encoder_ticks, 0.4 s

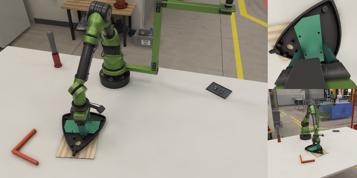R joints -10 29 -15 114 0 44 56, 380 -20 30, -1 0 -100, -98 -18 1, 69. Camera 1006 356 878, -72 -18 -67, -24 97 0
1940,2376,1878,3349,2046,2553,2682,69

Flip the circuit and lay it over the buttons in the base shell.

1937,2380,1878,3351,2046,2543,2685,59
